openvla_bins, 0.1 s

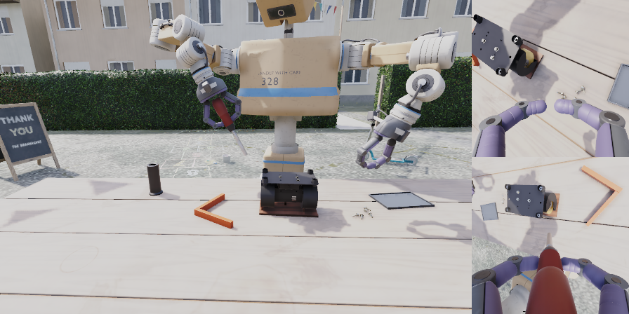R -21 -102 777, 46 86 21, -89 44 15, 23, tips 0 -21 130, 0 19 130. L 347 30 671, -38 83 41, 86 15 49, 9, tips 0 13 130, 0 -12 130. Base. Camera 366, -2 -96 -28

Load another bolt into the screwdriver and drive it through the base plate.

130 129 133 129 138 118 17 128 128 128 128 128 128 129 141 128 120 151 126 18 128 128 128 128 128 128 128 128 128
